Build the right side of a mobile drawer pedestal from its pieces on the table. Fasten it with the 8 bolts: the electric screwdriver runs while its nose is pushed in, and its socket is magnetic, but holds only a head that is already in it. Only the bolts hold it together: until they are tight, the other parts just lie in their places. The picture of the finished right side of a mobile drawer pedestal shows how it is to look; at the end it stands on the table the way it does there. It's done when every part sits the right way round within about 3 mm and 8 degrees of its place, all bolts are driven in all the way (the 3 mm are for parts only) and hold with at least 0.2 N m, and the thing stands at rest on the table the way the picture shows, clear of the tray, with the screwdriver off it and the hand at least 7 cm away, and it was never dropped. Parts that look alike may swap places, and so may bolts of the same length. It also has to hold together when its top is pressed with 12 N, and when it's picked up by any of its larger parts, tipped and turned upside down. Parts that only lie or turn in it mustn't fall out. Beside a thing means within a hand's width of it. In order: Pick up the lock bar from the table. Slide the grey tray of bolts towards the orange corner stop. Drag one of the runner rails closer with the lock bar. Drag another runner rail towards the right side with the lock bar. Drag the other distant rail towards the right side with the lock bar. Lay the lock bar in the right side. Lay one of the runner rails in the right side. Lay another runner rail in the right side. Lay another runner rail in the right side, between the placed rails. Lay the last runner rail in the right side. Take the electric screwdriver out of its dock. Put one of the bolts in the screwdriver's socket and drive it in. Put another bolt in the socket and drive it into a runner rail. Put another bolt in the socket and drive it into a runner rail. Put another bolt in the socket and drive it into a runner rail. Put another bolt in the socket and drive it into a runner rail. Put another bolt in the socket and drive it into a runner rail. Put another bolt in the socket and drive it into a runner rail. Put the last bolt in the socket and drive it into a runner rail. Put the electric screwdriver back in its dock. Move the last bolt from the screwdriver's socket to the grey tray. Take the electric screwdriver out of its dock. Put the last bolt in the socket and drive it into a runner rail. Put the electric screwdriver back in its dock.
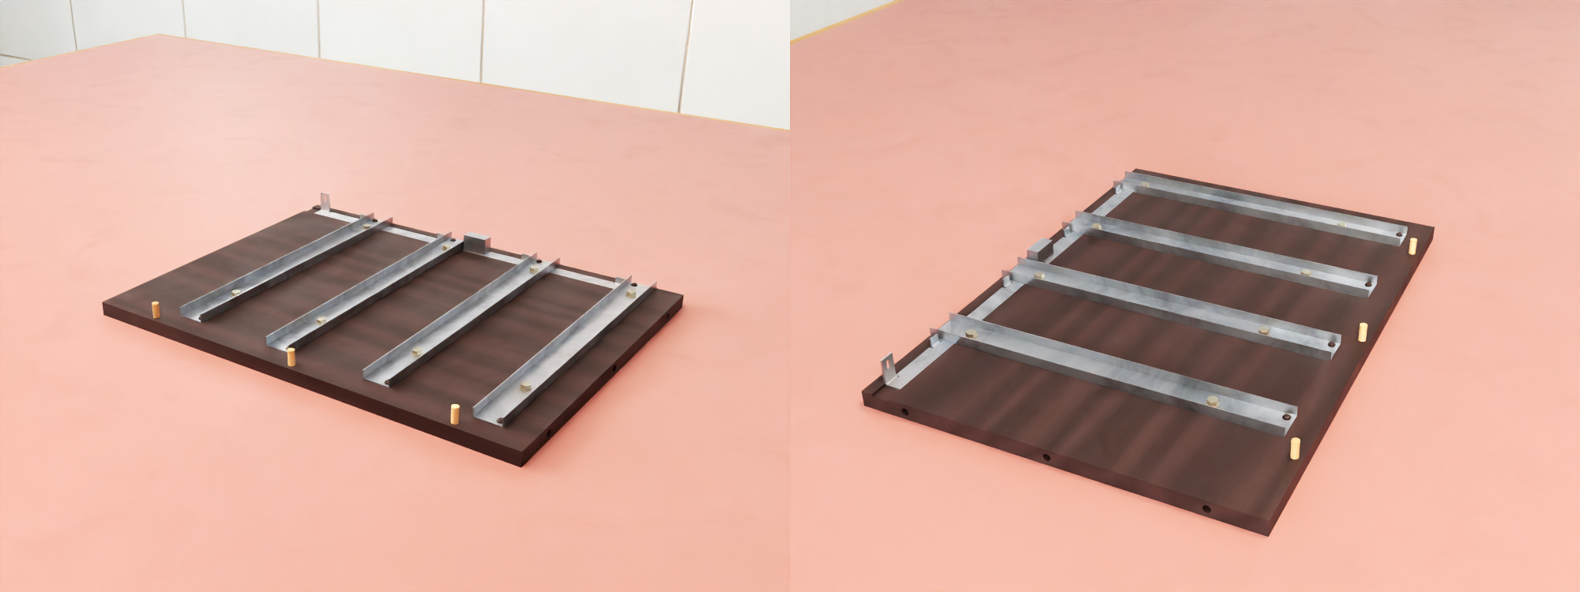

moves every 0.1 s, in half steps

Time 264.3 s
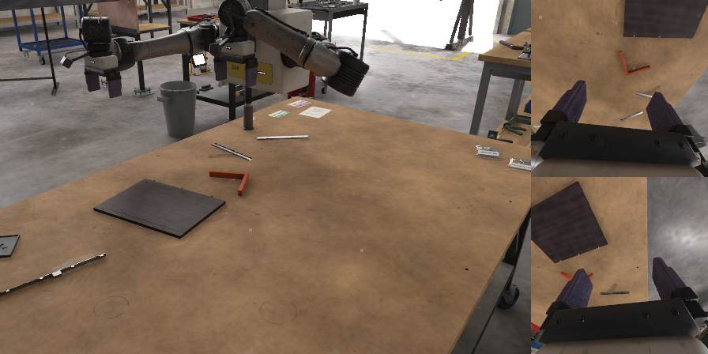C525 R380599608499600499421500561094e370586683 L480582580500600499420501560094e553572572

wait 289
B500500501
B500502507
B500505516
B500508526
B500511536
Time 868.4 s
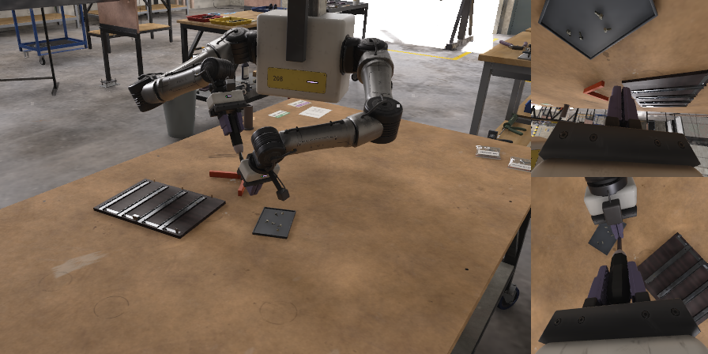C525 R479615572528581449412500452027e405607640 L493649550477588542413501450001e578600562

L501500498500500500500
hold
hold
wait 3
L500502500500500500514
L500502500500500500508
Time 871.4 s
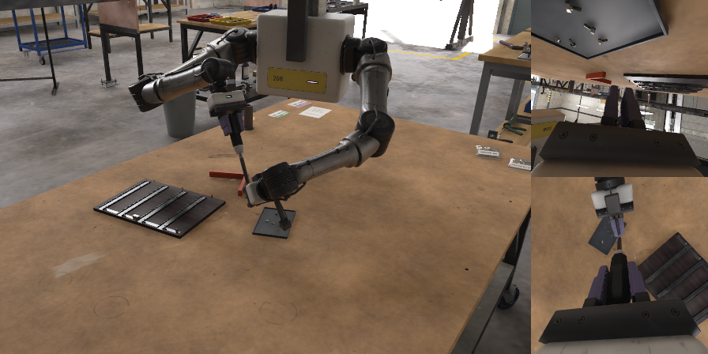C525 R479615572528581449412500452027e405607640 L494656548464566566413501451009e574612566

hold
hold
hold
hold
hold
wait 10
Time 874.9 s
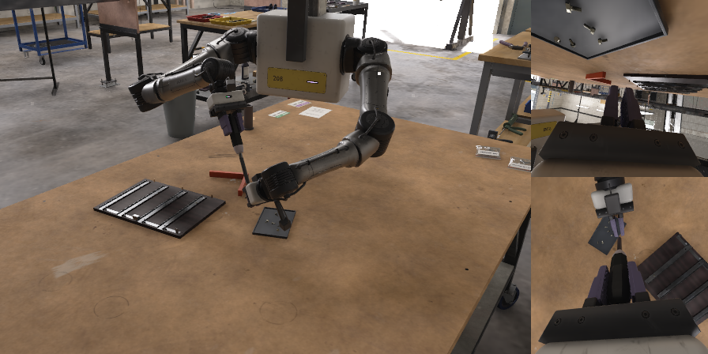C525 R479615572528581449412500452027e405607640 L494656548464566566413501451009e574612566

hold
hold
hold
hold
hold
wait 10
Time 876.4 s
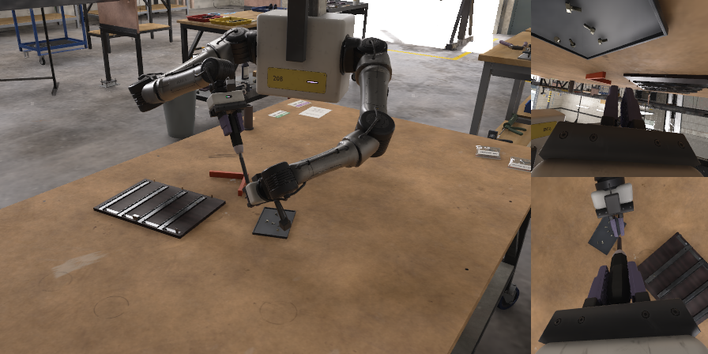C525 R479615572528581449412500452027e405607640 L494656548464566566413501451009e574612566

hold
hold
hold
hold
hold
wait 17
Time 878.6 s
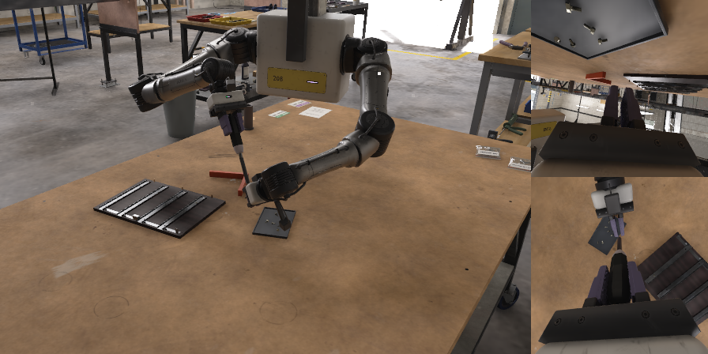C525 R479615572528581449412500452027e405607640 L494656548464566566413501451009e574612566

hold
hold
hold
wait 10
R498498499
R489502490504500502500 L502500501497506501500
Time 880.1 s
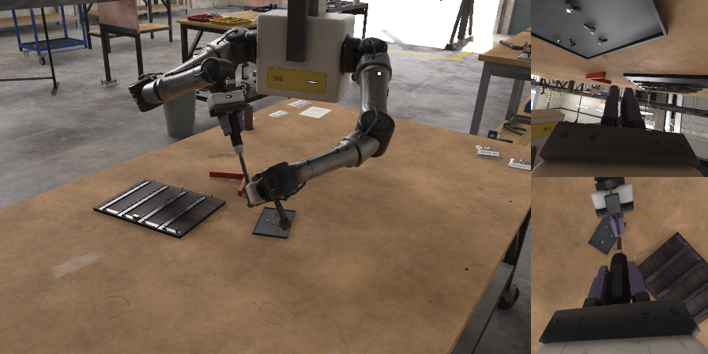C525 R479615572528581449412500452027e405607640 L494656548464566566413501451009e574612566

R475504479509500504500 L505500504493512501500e501490494
R456510463514500509500 L509502509488520501500
R439514451519500511500 L515502510483528503500
R430514446523500513500 L519500511478538505500
R425512444524500514500 L521500512471546504500
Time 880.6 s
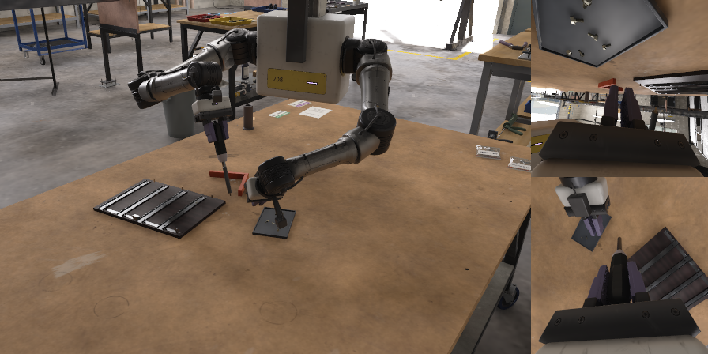C525 R469618563522589460413500451027e405603637 L496657550473572564406495466009e575609564

R424510441524500514500 L522500506467554504500
R424510441524500514500 L522502500464562505500
R425508439522500515500 L519504493463564507500e493470492
R424504441523500516500 L512504488462564506500
R423502443523500516500 L507506481462562506500
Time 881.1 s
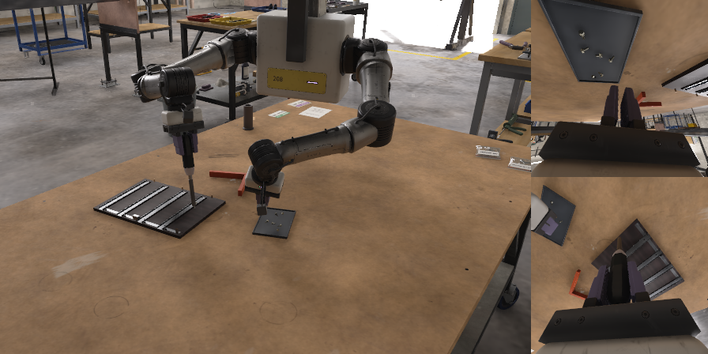C525 R449621548511598481413500451027e411595627 L501657550499589546403488520009e574603562

R427502445522500515500 L500508478463562507500
R439510455518500513500 L494512475466556506500
R458518467514500509500 L491516478471550504500
R477528482 L491524482476540504500
R491530491501500503500 L491530487483530503500e488498501
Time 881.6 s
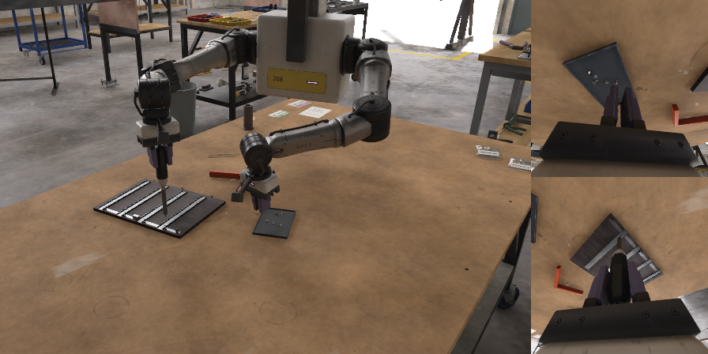C525 R434625537501600498413500451027e422590618 L500661543510599513428498569009e571600562

R499522497 L493534492490516502500
R501506498 L495530496
L499518497
hold
hold
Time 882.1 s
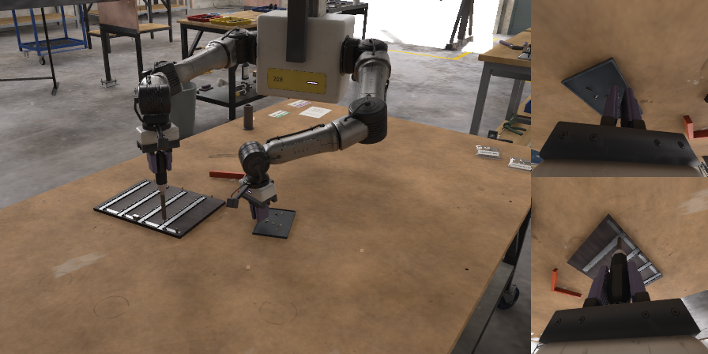C525 R434628536500600498413499451027e422591618 L499666542510599508433501574009e570601563

L499500502
hold
hold
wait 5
R499504502502500501500
R499514506
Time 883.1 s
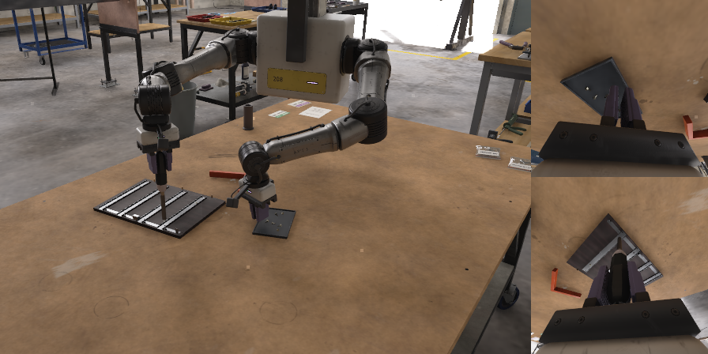C525 R434629537500600499413499451027e422591618 L499666542510599508433501574009e570601563

R499516506
R498512504
R498508499
R499506497
R501506498
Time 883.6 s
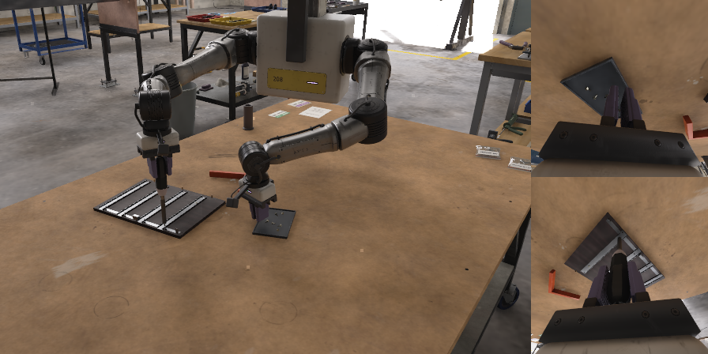C525 R433632537500600499413499451027e422593618 L499666542510599508433501574009e570601563

R502506501
hold
hold
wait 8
R500500500
R500502500
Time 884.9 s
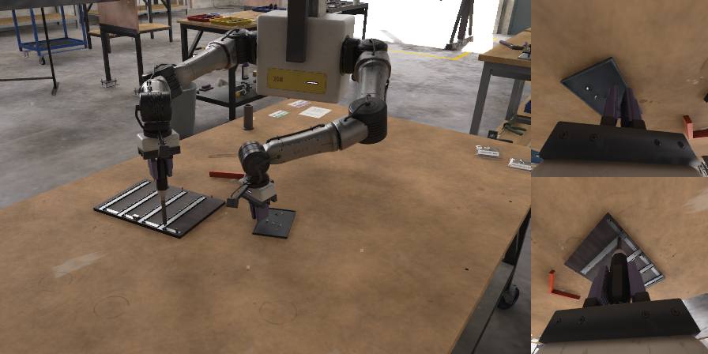C525 R434633537500600499413499451027e422594618 L499666542510599508433501574009e570601563

R498504499
R498504499
R500506500
R500508500
R500510500
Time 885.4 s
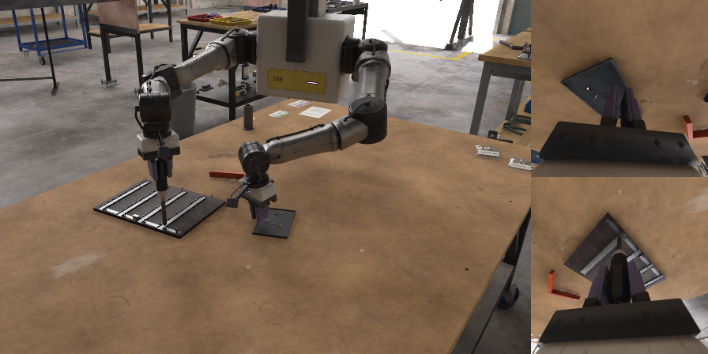C525 R433633537500600499413500451027e422594618 L499666542510599508433501574009e570601563

R500512500
hold
hold
hold
hold
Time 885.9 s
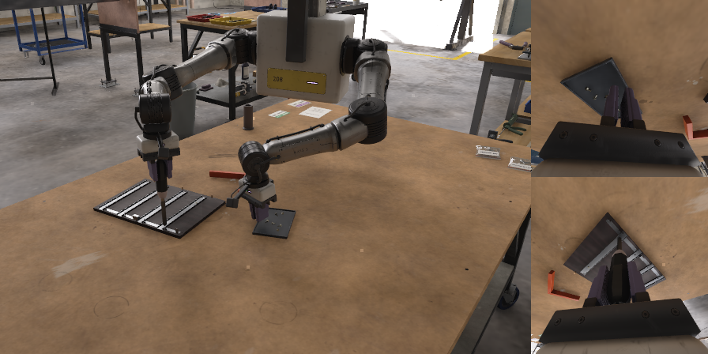C525 R433634537500600499413500451027e422594618 L499666542510599508433501574009e570601563

hold
hold
hold
hold
hold
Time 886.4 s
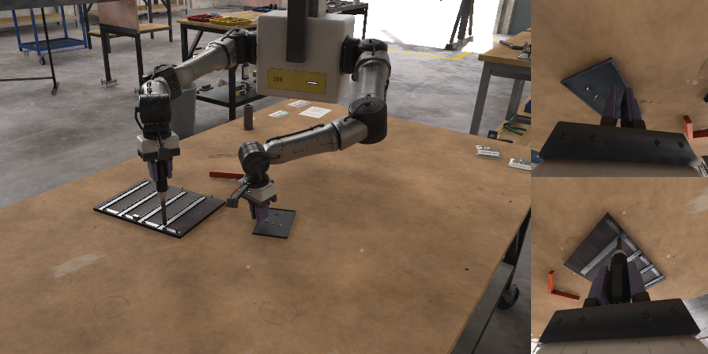C525 R433634537500600499413500451027e422594618 L499666542510599508433501574009e570601563

hold
hold
hold
hold
hold
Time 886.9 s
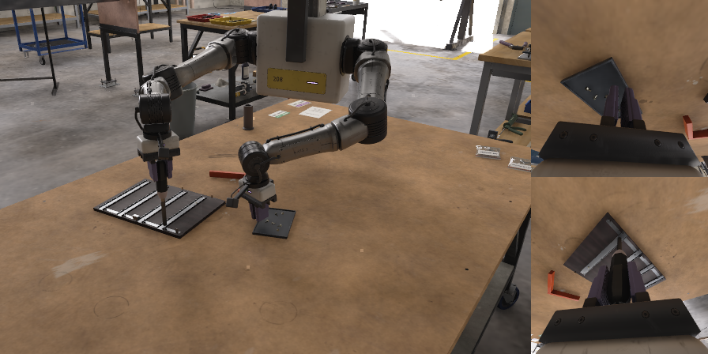C525 R433634537500600499413500451027e422594618 L499666542510599508433501574009e570601563

hold
hold
hold
hold
hold
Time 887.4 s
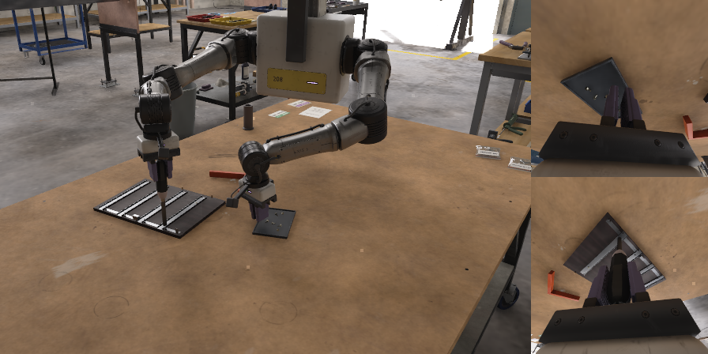C525 R433634537500600499413500451027e422594618 L499666542510599508433501574009e570601563

hold
R500508500
hold
R501510503
hold
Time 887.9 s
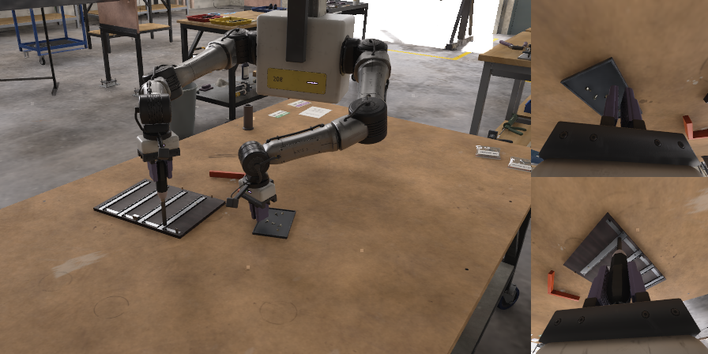C525 R433634537500600499413500451027e422594618 L499666542510599508433501574009e570601563

R500510500
R500510500
R500510500
hold
hold
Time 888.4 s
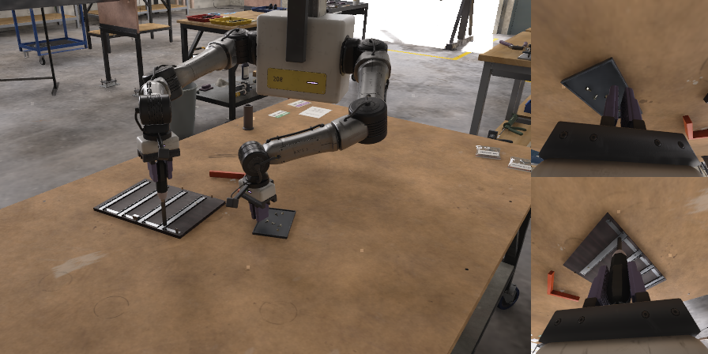C525 R433634537500600499413500451027e422595618 L499666542510599508433501574009e570601563

R502512501
hold
hold
R499510502
hold
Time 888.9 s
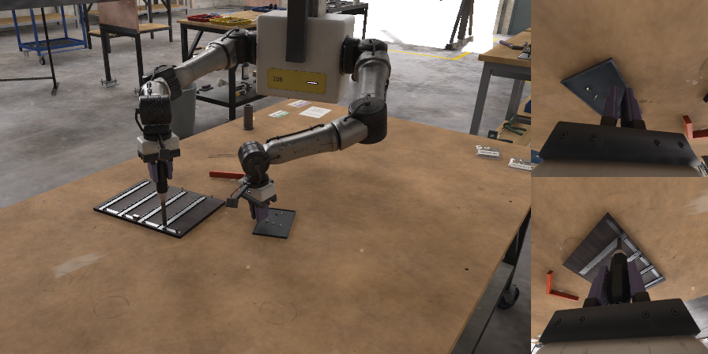C525 R433635537500600499413500450027e422595618 L498666542510599508433501574009e570601563

hold
hold
hold
hold
hold
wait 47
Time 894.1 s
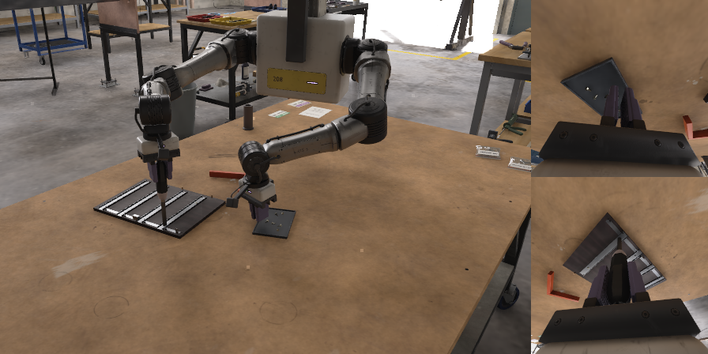C525 R433635537500600499413500451027e422595619 L499666542510599508433501574009e570601563

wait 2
R502508501 L502502501497500501500
R502504501 L502502501495500506500
R500500500 L502504501489500513500
R500498500 L503504499481500520500
R498498504496500498500e489494508 L502506501477500524500
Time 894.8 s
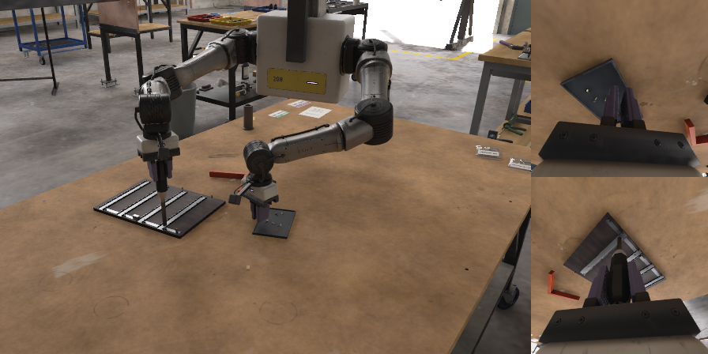C525 R433634537500600499413500451027e422594618 L499667542504600502433501574009e575602562

R495498511491500496500 L502506501476500526500
R489498519485500490500 L500506500478500527500
R484500528477502487500 L500506500477500529500
R482504533472502484500 L502504501479500525500
R478506536470500483500 L502502501481500520500
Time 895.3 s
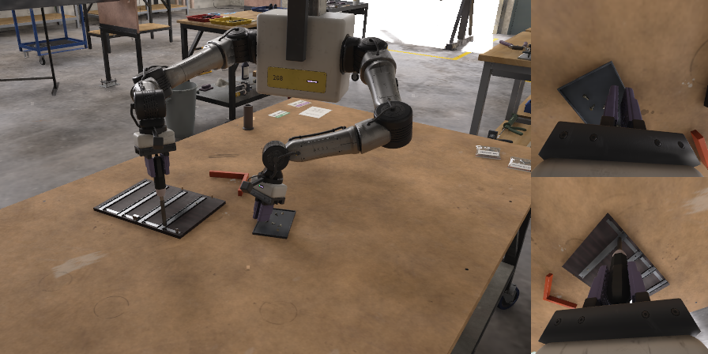C525 R430634543509598483412499452027e410599630 L499668542478595480433500574009e588604562

R478506536471498482500 L500504500487500514500
R478508536470500483500 L501508498494500508500
R482498533474500485500 L500512500498500504500
R484476528479500488500 L500514500
R489460519485500490500 L500510500
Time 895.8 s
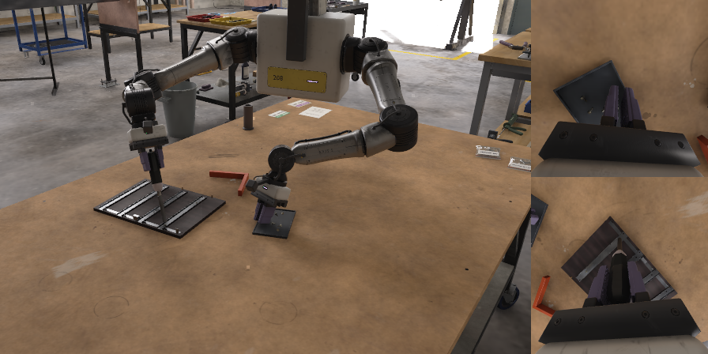C525 R426635551521590461413500451027e398606649 L499670542471592474433500574009e591607563

R493458510489500495500
R496466503495500497500 L501502498
hold
hold
hold
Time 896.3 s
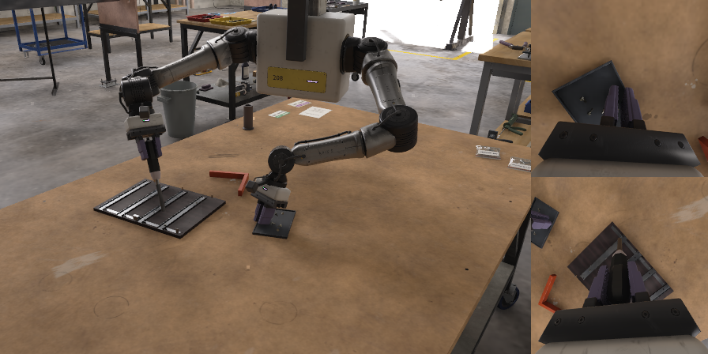C525 R425627553524586455413499451027e396604652 L499670542471592474433500574009e591607563

R500498500
L500502500498500499491
hold
L500502500500500500500
hold
hold
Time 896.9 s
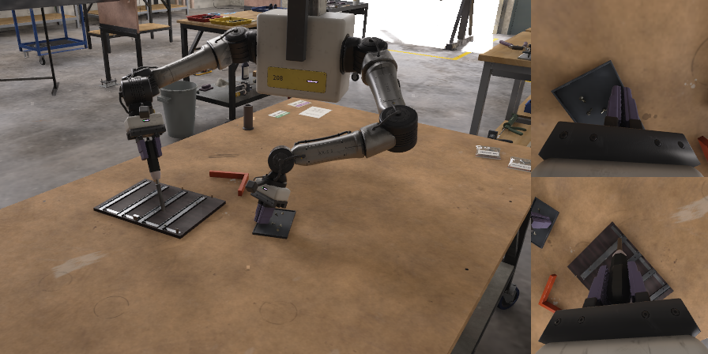C525 R425627553524586455413499451027e396604652 L499670543471592474433500574002e591607563

hold
hold
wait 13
R502498501 L501500498
R515496505 L501486498
R533494509498500499500 L501470498500498500500
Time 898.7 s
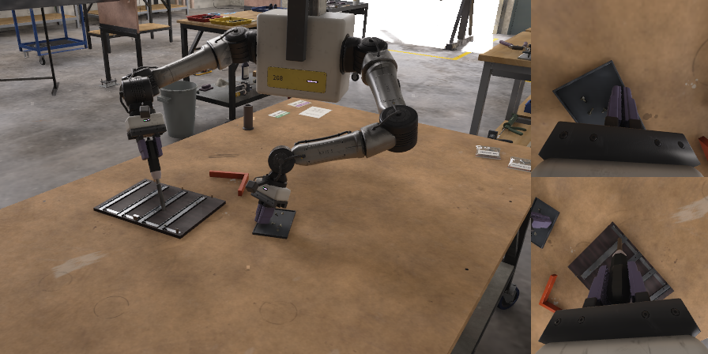C525 R425627553524586455413499451027e396604652 L499670542471592474433500574002e591607563

R560488518496500498500e496498503 L504458500507492499500
R578480527496500498500 L509458500517484497500e503474490
R588476534496500498500 L512466499527472495500
R594476535497500496500 L514476498534460494500
R596478535497498496500 L514488502544452492500
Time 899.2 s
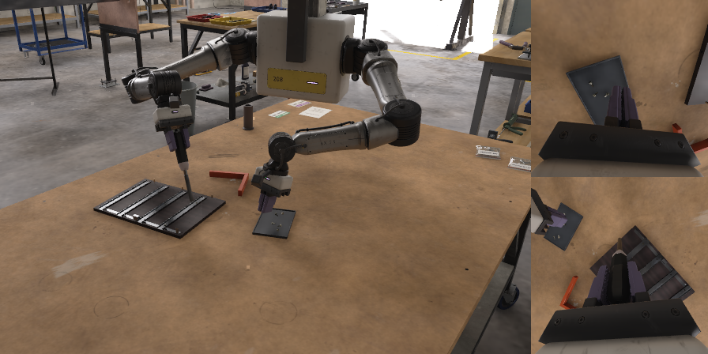C525 R445623560525584453412499452027e396605652 L502661542478596485420491559002e591602562

R597480534497498496500 L512496503548446492500
R596478531495500497500 L506498505551442491500
R595476528495500497500 L498496508554442490500
R592478526 L492494507554442490500e472510502
R582482524497500496500 L484494506553442492500
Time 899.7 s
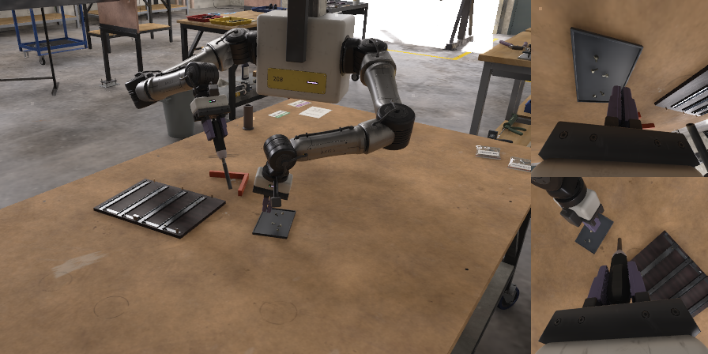C525 R470617568527582450413499451027e401606644 L503660544484596522402483505002e586605562

R562488519 L478496500550444493500
R540492513 L474500499548448492500
R517494506498498499500 L473504496541454493500
R504496502 L473502496532462493500
L478488505522474495500
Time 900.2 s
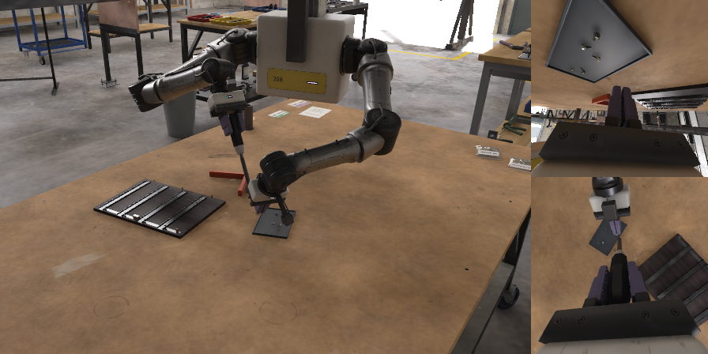C525 R480615571529581449413500451027e405607640 L498660545474583549410497457002e578610564

R500500500 L481472515514484498500
L485464517
L489470517
L495482511500500500500
hold
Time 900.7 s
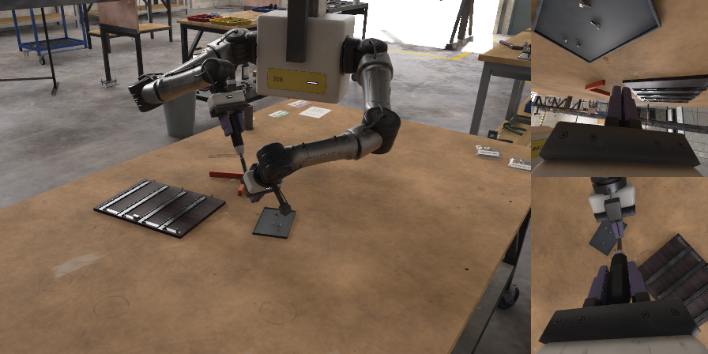C525 R480615571529581449413500451027e405607640 L494653549471581552413501451002e578609564

hold
L500500500
hold
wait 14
L497496501
L496492505
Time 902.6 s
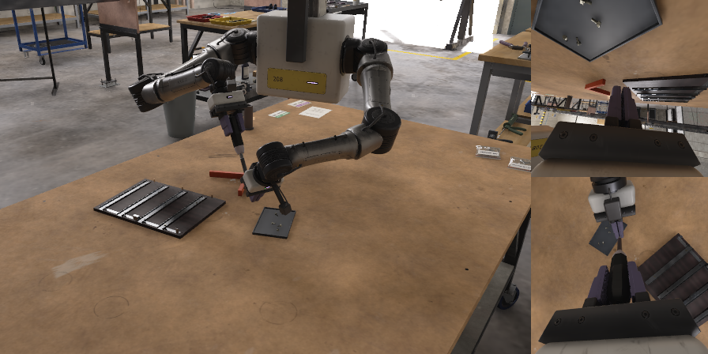C525 R480615571529581449413500451027e405607640 L494653549471580552413501451002e578609564

L495490506
L495490506
L497490505
L498492504
L499494502496500498500e502488496
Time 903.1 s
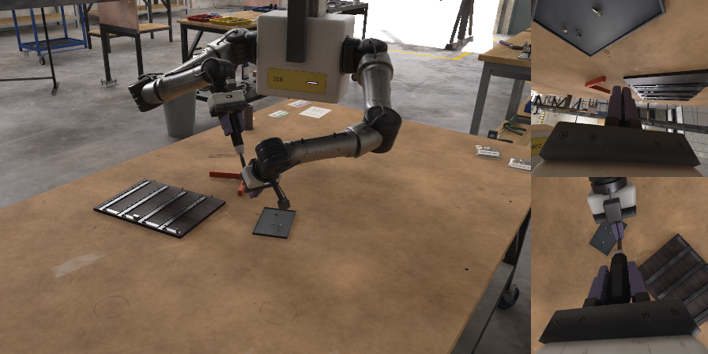C525 R480615571529581449413500451027e405607640 L493651550471581552413501451002e578608564

L497496501491500496500
L498496499487500494500
L500496500487500494500
L501496498486500491500
L501496498486500491500
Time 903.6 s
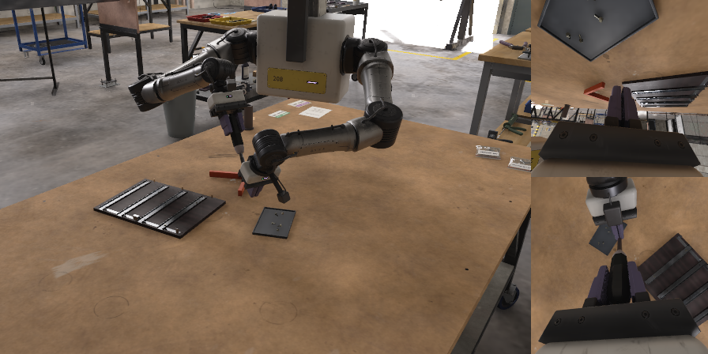C525 R480615571529581449413500451027e405607640 L493650550477588541413501450002e578604562

L500496500486500493500
R501502498500500500500 L500496500487500494500
L500496500488500492500
L501494498488500492500
R500500500 L498494499486500493500
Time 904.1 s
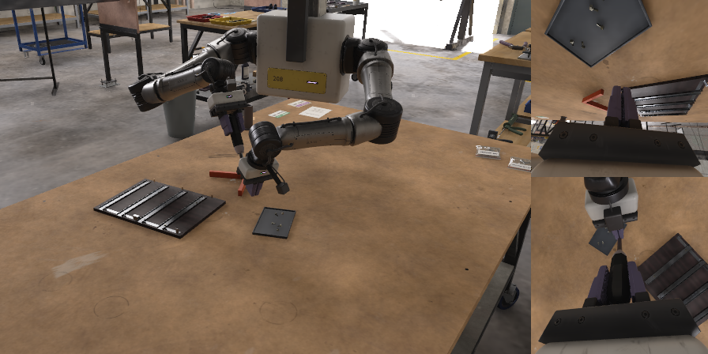C525 R480615571528581449413500451027e405607640 L494650549483593531413501450002e578601562

L498496499487500494500
L500496500491500496500
L501498498
hold
hold
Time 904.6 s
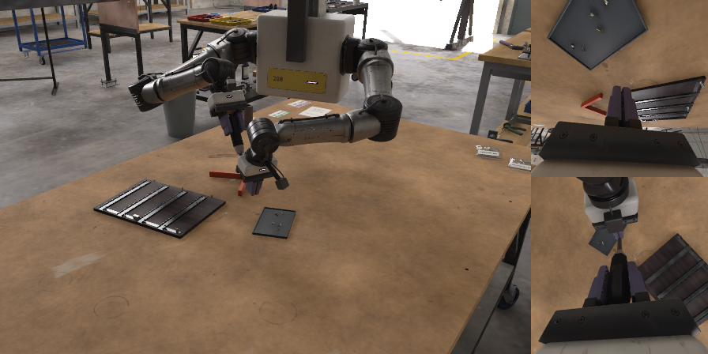C525 R480615571528581448413499451027e405607640 L494649549486596525413500450002e577599561

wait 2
L499498502
L498494504
L497492505
L496490505
L496490505
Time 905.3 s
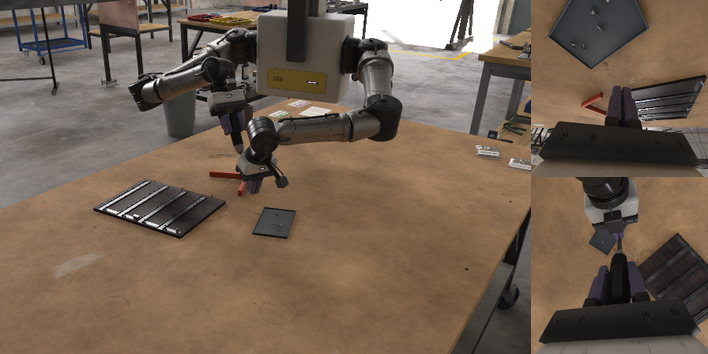C525 R480615572528581449413500451027e405607640 L493649550486596524413500450002e577599561

hold
R502504496 L497496501
L498500499
L501502498
L501502498
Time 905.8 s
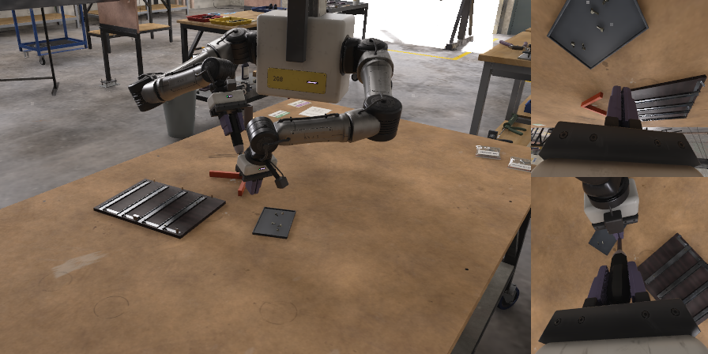C525 R480615571528581449413500451027e405607640 L493649549486596524413500450002e577599561

L502502496
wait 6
L500500500500500500514
L500500500500500500508
hold
hold
hold
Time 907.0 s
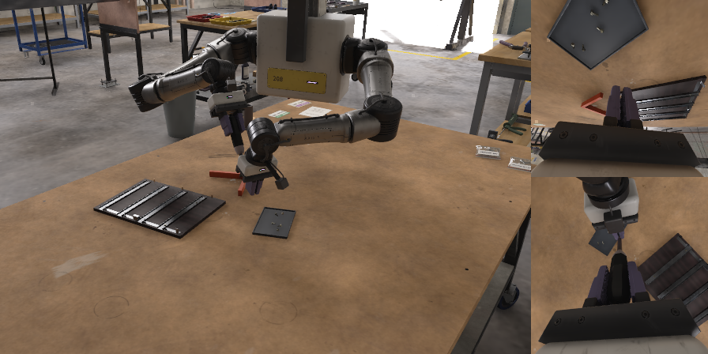C525 R480615571528581449413500451027e405607640 L494649549486596525413500450009e577599561

hold
hold
hold
L501504498
L503510495
L503514493504500502500
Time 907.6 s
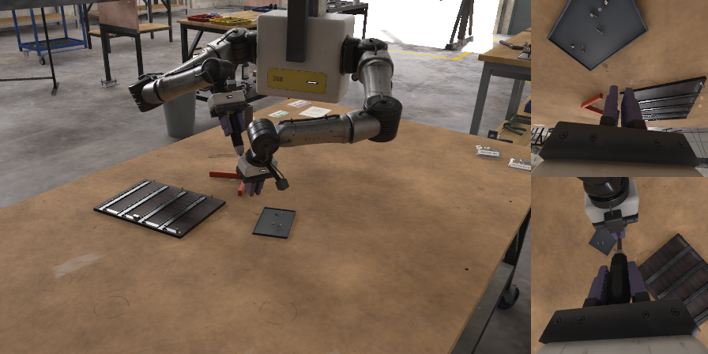C525 R480615571528581449413500451027e405607640 L494650549486596525413500450010e577599561

L503516495511500505500
L502514496518500509500
L501514498524500514500
L499514497526500515500
L502514496526500515500
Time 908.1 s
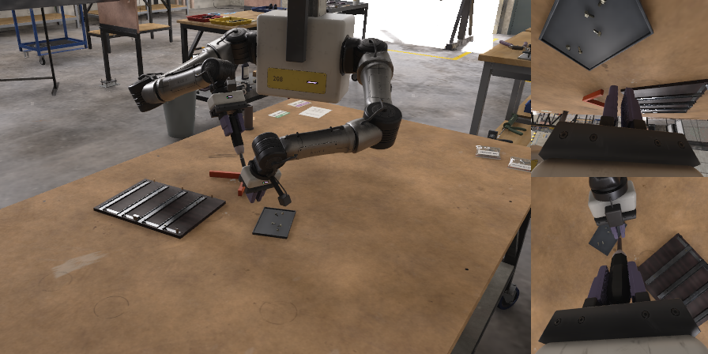C525 R480615571528581449413500451027e405607640 L494654548479590538413500450010e578605563

L501512498523500513500
L501510498517500511500
L501506498510500507500
L501502498505500503500
hold
